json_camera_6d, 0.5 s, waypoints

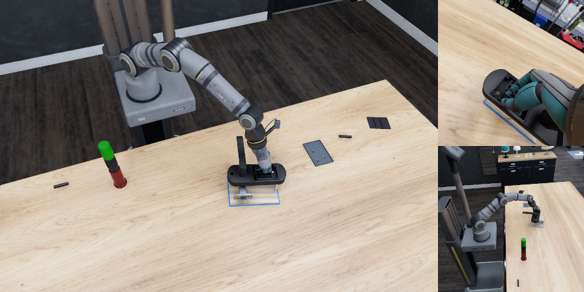R 172 74 1144, 24 36 90, 12 91 -40, 1, tips 13 29 104, 14 49 106, 6 37 56. Base. Camera 1789, 0 -62 -79
{"arm": {"position": [0.172, 0.074, 1.144], "rotation": [0.962, -0.209, -0.175, 0.125, 0.909, -0.398], "gripper": 0.001, "thumb": [0.013, 0.029, 0.104], "index": [0.014, 0.049, 0.106], "middle": [0.006, 0.037, 0.056]}, "base": [0.000, 0.000, 0.000]}

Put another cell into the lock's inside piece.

{"arm": {"position": [0.169, 0.076, 1.145], "rotation": [0.962, -0.209, -0.175, 0.125, 0.909, -0.399], "gripper": 0.000, "thumb": [0.014, 0.035, 0.103], "index": [0.014, 0.044, 0.104], "middle": [0.006, 0.037, 0.056]}, "base": [0.000, 0.000, 0.000]}
